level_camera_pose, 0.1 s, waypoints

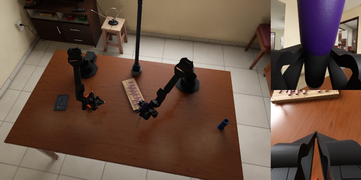R -269 1319 754, 68 70 22, 30 1 -95, 2. L 17 1096 543, -63 -43 -65, -72 0 70, 29. Camera 1395, -1 83 55, 100 1 0
R433830439568570522530501405002 L504774386437457435428500570029

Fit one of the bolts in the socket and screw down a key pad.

R433830439568570522531500405000 L490776397432453444437500577020
